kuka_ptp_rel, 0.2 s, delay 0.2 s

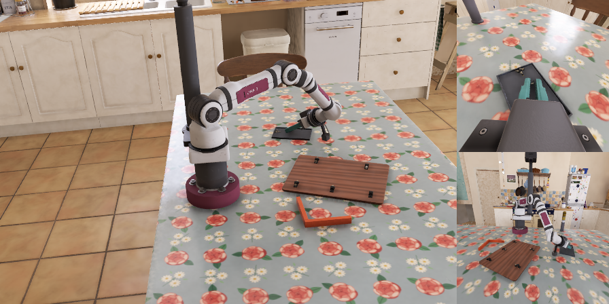R joints -30 75 62 36 85 -160, 310 411 17, -53 65 -55, 77 63 0, 11. Camera 45 -1306 819, 1 89 -46, 100 -4 -7

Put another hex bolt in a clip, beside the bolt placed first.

PTP_REL {A1 0.05, A2 -0.12, A3 0.54, A4 0.44, A5 -0.12, A6 -0.72}
